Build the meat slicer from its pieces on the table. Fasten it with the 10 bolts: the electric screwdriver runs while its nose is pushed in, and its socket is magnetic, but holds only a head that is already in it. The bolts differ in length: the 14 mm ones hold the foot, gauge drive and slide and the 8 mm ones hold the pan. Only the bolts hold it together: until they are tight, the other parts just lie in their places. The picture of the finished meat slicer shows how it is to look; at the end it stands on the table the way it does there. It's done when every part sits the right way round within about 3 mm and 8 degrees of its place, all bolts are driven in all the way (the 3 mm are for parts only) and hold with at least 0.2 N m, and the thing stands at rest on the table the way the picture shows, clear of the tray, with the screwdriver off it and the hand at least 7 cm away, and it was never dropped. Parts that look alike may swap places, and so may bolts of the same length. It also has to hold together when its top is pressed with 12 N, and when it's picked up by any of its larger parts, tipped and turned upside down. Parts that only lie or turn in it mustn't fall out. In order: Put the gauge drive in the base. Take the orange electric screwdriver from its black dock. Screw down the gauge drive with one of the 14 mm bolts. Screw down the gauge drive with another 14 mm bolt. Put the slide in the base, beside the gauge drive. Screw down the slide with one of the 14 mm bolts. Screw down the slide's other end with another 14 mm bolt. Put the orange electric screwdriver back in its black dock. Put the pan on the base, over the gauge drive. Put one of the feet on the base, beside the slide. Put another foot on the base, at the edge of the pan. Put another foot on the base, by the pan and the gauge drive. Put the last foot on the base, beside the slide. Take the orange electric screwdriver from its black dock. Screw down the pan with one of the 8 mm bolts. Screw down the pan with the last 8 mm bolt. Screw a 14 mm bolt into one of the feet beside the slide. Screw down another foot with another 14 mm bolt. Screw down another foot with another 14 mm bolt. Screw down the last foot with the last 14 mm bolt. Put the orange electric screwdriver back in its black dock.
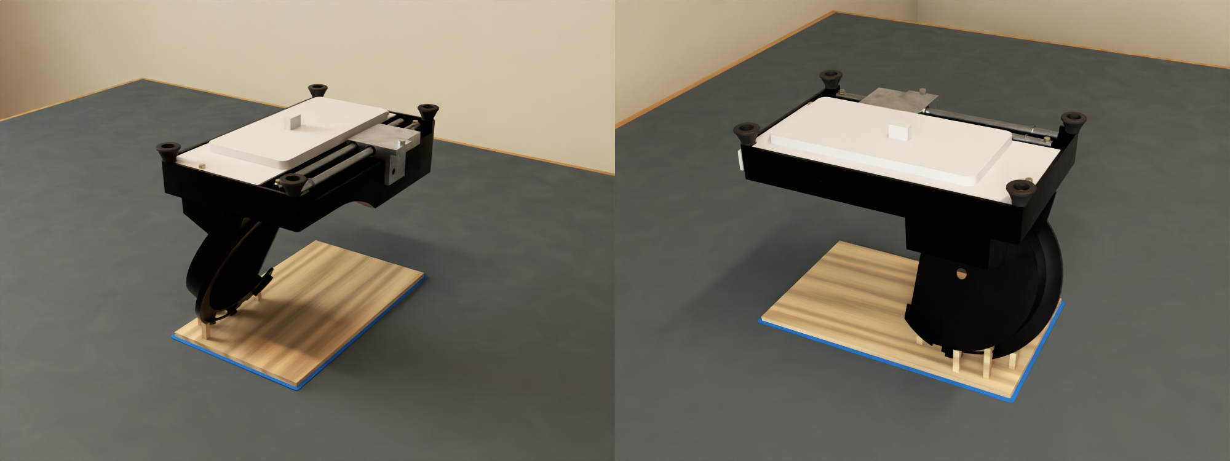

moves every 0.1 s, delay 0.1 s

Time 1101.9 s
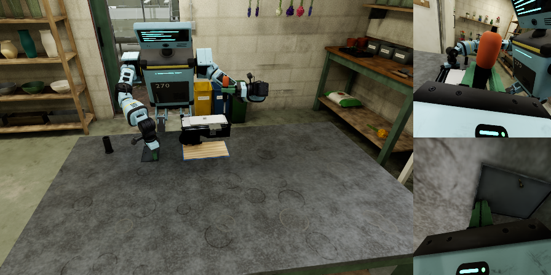C532 R424707519508600504446500584002e377632577 L517620562400500505505501600029e555655627

hold
hold
hold
hold
hold
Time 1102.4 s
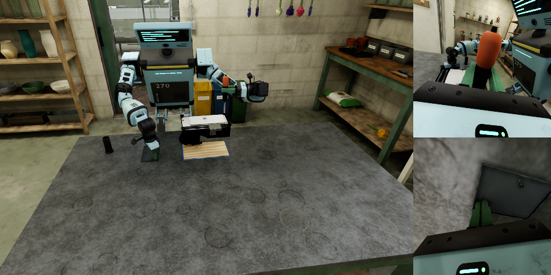C532 R424706519508600504446500584002e377632577 L517620562400499505505501600029e555655627

hold
hold
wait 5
R500499500
R500497500 L500503500
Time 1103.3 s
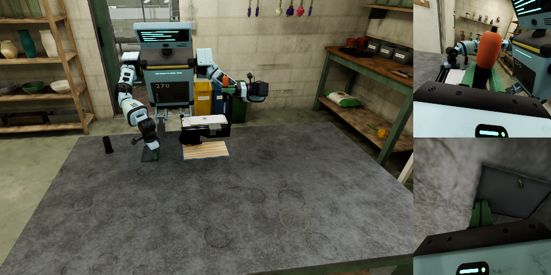C532 R424706519508600504446500584002e377632577 L517620562400499505505501600029e555655627

R500494500500499500500 L499502500
R501489501499496498500 L499500500
R501486502498491495500 L500498501
R501484503497484491500 L500495501
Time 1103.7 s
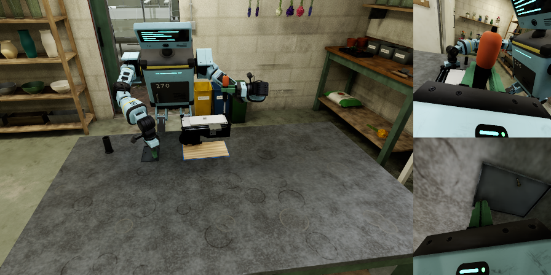C532 R424703519509599504442503581002e374630576 L517620562400500505505501600029e555655626

R503484504496479488500 L500492501
R504484505494475486500 L500486501500500501500
R504485507492472484500 L496484500
R503485508490472484500 L488485496500499500500
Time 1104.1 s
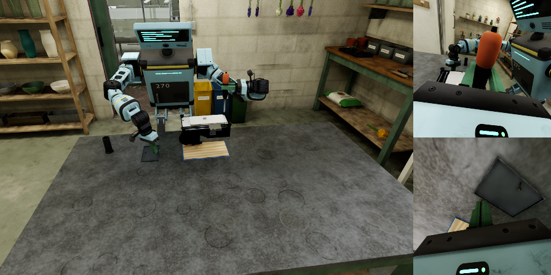C532 R426696521527596502420521556002e362628576 L517616563400499505505501600029e555654626

R502485507488473484500 L480487493500498500500
R502485507487473484500 L470492491500498500500
R502485507486474485500 L463497489500497500500
R503485507483474485500 L459500488500496500500
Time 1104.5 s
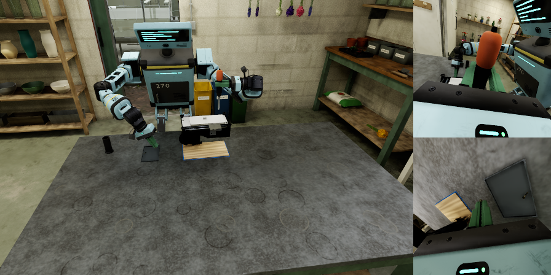C532 R427688525551586500414551507002e346631579 L504611559400500502502501600029e552654622

R503484507482475484500 L459501487500496501500
R503483508481477485500 L458501487500497501500
R503483507479478485500 L457501487500497500500
R503483507478479485500 L456500486500496500500
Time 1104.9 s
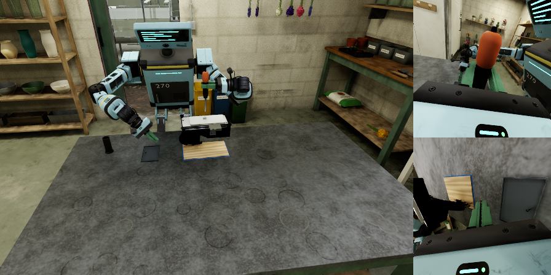C532 R429681527567574498430563467002e338635583 L487612554400499497497501600029e547656619

R502483507477480485500 L457499485500496500500
R502483507475481485500 L456499485500496500500
R502484507474483486500 L456499486501496500500
R501484507473485486500 L456500487500496500500
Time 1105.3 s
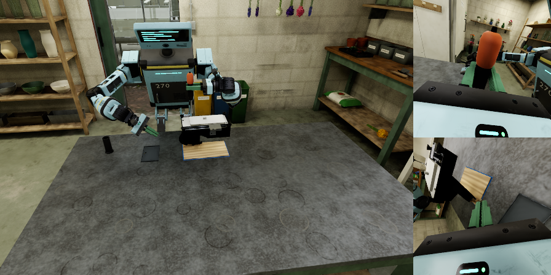C532 R430674530582556496459555427002e331643587 L468612547400500492492500600029e539658613

R501483507472486486500 L457501487500496500500
R501483507472488486500 L457501486500496500500
R502482507473489486500 L456500485500496500500
R501483506477492489500 L456501485500496500500
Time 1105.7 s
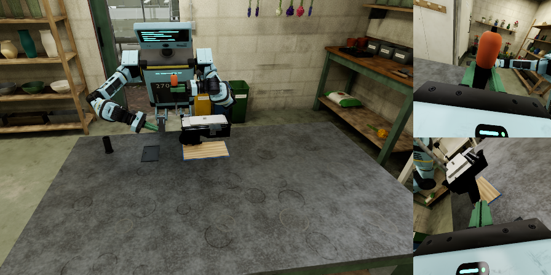C532 R430666534593536494485524404002e327651593 L448612542401500486486500599029e530657607

R501483505482494492500e498508506 L458501485500496501500
R501484503488496495500 L462501487501497501500
R501487501494498497500 L469500490501497500500
R502492501 L478500493
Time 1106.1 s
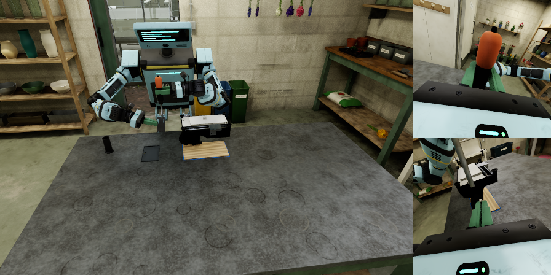C532 R431659535597525495494501400002e327656596 L430613536402499482482499598029e519656601

R501494501 L488500496500498500500
L495499498
R500499500
hold
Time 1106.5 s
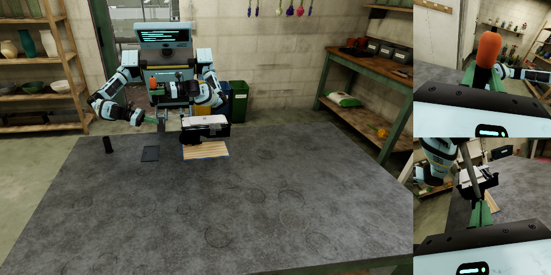C532 R431657536597524495494500400002e327655595 L425613534402499479479500598029e515655600

hold
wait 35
R500498500
R500495501500500499500
R500494501
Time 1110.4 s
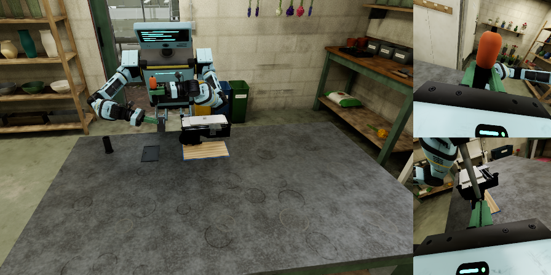C532 R431656535597524495494500400002e327655595 L425613534402499479479499598029e515655599

R500495501
hold
R499498500
hold
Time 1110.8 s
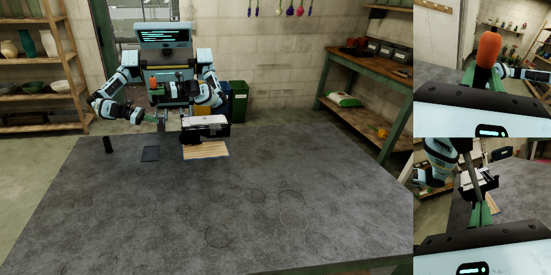C532 R431654536597523495494500400002e327655595 L425613534402499479479499598029e515655599

hold
hold
R500499500500500499500
hold
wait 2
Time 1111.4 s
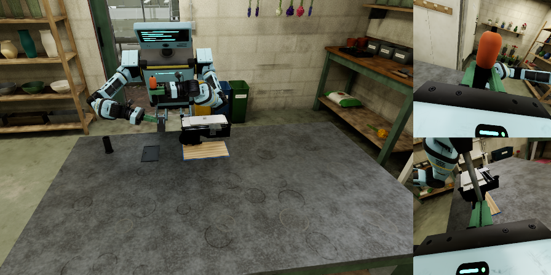C532 R431654536597523495494501400002e327655595 L425613534402499479479500598029e515655599

hold
hold
hold
R500499500
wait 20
R500498500
R500496500
R500494500
R500494500
hold
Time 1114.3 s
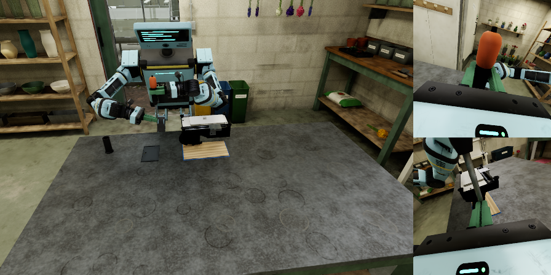C532 R431654536597523495494501400002e327654595 L425612534402499479479500598029e515655599

hold
hold
hold
hold
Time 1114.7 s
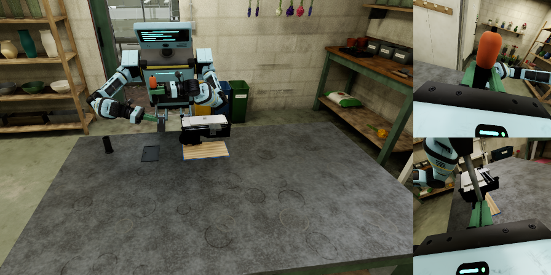C532 R431653536597523495494501400002e327654595 L425612534402499479479500598029e515654599

hold
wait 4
R500499500
R500501500
R500502500500500500514
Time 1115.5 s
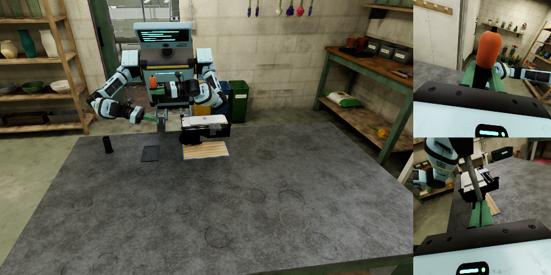C532 R431653536597523495495500400002e327654595 L425612534402499479479500598029e515655599

R500502501500500500510
R500502501
R500504501
R498504500
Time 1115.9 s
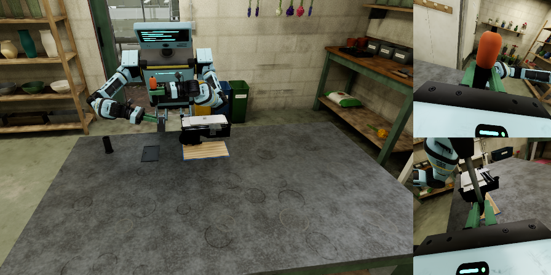C532 R431654536597523495494500400012e327654595 L425613534402500479479499598029e516655600

R496504500
R493505500
R491506501
R490505501
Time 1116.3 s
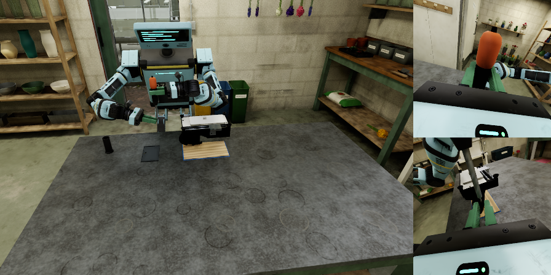C532 R429656536597523495494500400012e326655596 L425613534402499479479499598029e515655600

R491503500
R494502500
hold
hold
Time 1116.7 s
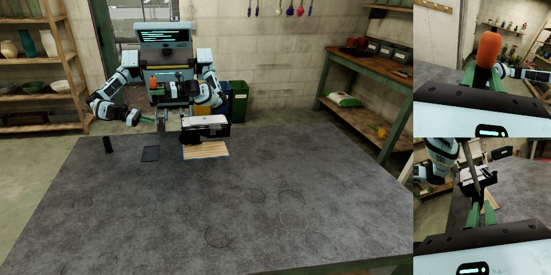C532 R425657536597523495494501400012e324656598 L425613534402499479479499598029e515655599

hold
hold
hold
hold
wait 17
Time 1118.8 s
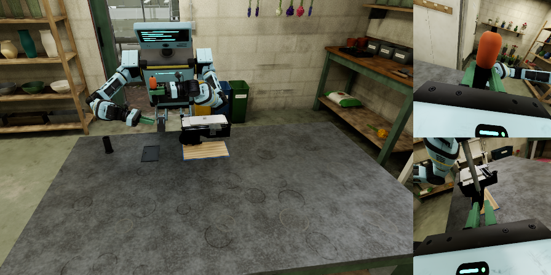C532 R426657536597523495495501400012e324656598 L425613534402499479479499598029e515655599

hold
hold
hold
hold
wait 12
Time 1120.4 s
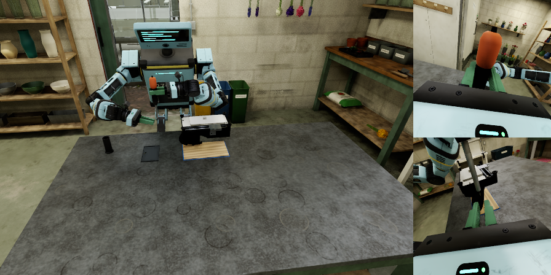C532 R425657536597523495495501400012e324656598 L425613534402499479479499598029e515655599

hold
R499501500499500501500 L501499501
R498504499498500504500 L505499504
R497509499495500509497 L512499507
R495515498492499515506 L521498511
R494521498490498521500 L530496516
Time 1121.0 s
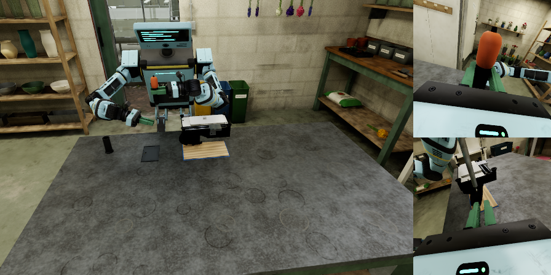C532 R424660535594532493495495400008e323652597 L429613536402500479479499598029e520656602

R492525497489497526500 L535495521
R490528496487496529500 L537495524
R488528496488495529500 L535495523499501500500
R487528496489493530500e510478486 L532496521
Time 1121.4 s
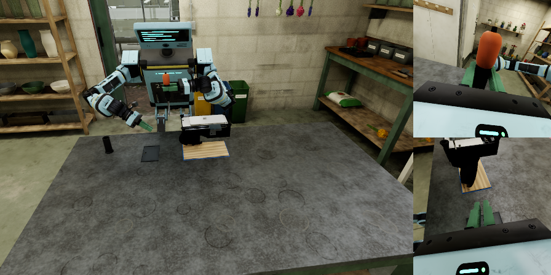C532 R421670534579561490504479402008e323645593 L443611544402499479479499598029e530658607

R487528496490492530500 L527500517
R486527496492491531500 L520505512
R486526496494490531500 L511507506
R486525496495490531500 L505508502
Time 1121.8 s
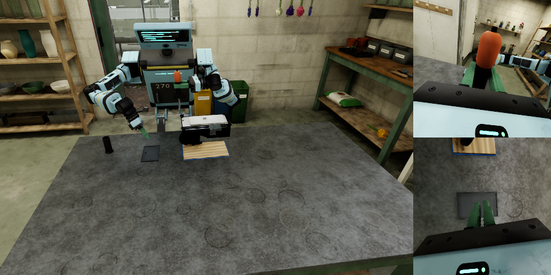C532 R415683532545588486527472408008e329637587 L455611552402499480480500598029e539660614

R485525497496490530500 L502506500
R486523498498489529500 L500504500
R488519497499490526500
R491515497500492521500 L500500500
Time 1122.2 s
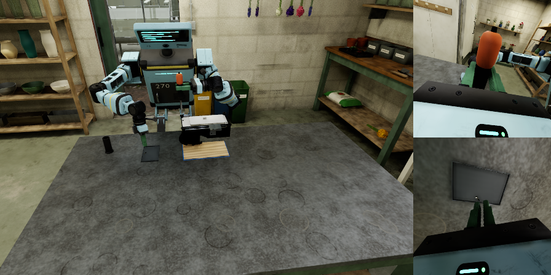C532 R409694531504599485552486416008e342633581 L456614552402499480480500598029e540662616

R494510498500495515500
R497506500500497509500
hold
hold
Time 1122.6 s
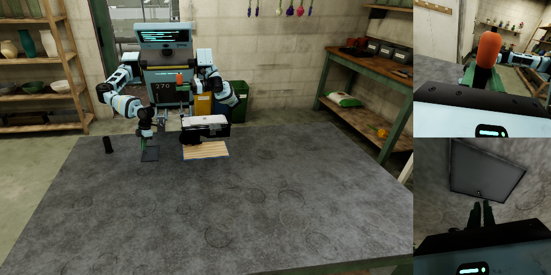C532 R406698530481597485561500421008e351633578 L456614552402499480480500598029e540662616

R500500500
hold
hold
hold
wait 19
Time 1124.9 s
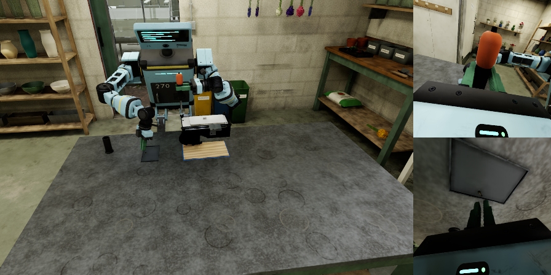C532 R406699530481597485561500421008e351633578 L456614552402499480480500598029e540662616

hold
hold
hold
hold
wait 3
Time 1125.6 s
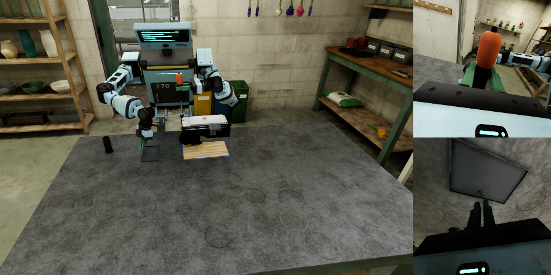C532 R406699530481597485561500421008e351633578 L456614552402499480480500598029e540662616

hold
hold
hold
hold
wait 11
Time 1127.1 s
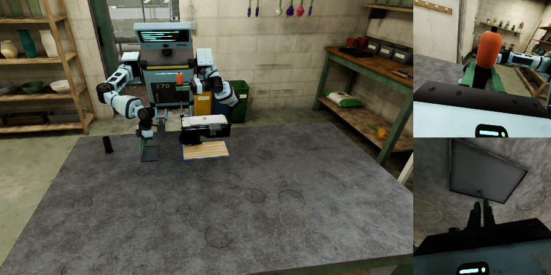C532 R406699530481597485561500421008e351633578 L456614552402499480480500598029e540662616

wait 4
R500502500500499500500
R499507500500496500500
R499512500500494500500
R500513499500495500500
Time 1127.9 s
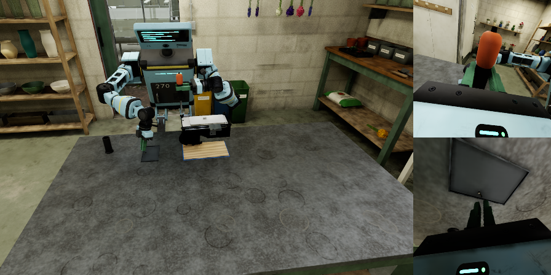C532 R406700530481597484563500423008e351633578 L456614552402499480480500598029e540662616

R500510499500497500500
R500508500
R500506500
hold
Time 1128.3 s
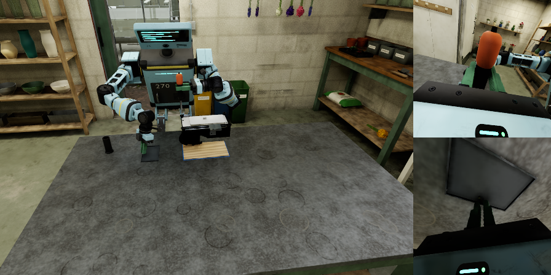C532 R405705530482597484567500426008e351636579 L456614552402499480480500598029e540662616

hold
R500501501500500500503
R500501501500500500503
R500501501500500500497
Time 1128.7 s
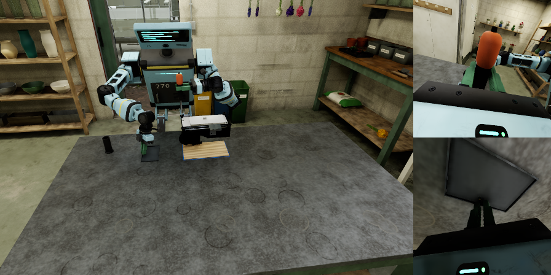C532 R406705530482597483567500426010e351636579 L456614552402499480480500598029e540662616

hold
R501501501
R501500502
R502500503
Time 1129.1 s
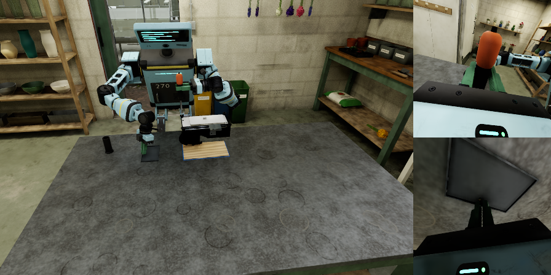C532 R406706530482597483567500426005e351636579 L456614552402499480480500598029e540662616

R502500503
R502500503
R502500502
R502500502
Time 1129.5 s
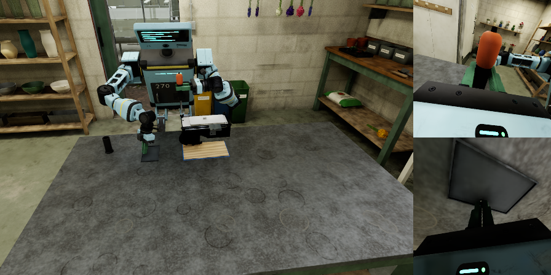C532 R407706531482597483567500426005e351636579 L456614552402499480480500598029e540662616

R503500503
R503500503501500500500
R502500502502500499500
R501500501503500497500
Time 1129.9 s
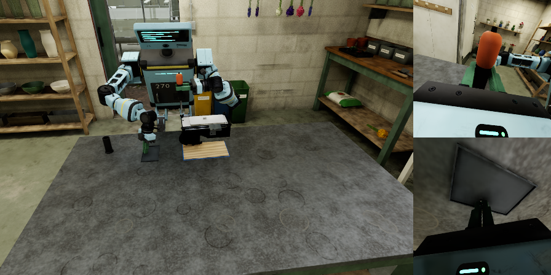C532 R408706532482597484567500426005e352636578 L456614552402499480480500598029e540662616

R500502501504500494500
R500502501505500493500
R501502501506500494500
R500502501505500496500
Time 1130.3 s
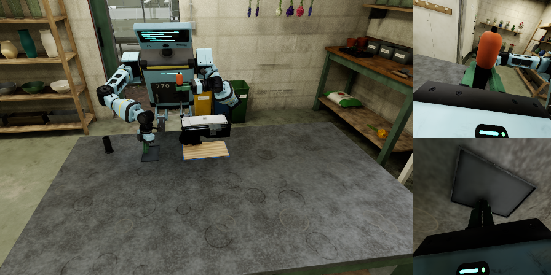C532 R408706533489599490567500426005e350637579 L456614552402499480480500598029e540662616

R500501500502500498500
hold
hold
hold
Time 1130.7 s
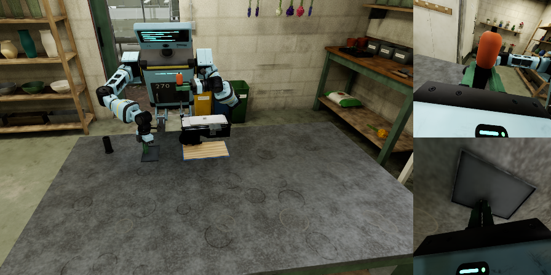C532 R408707533493600494567500426005e350638579 L456614552402499480480500598029e540662616

hold
R500500500500500500495
hold
hold
hold
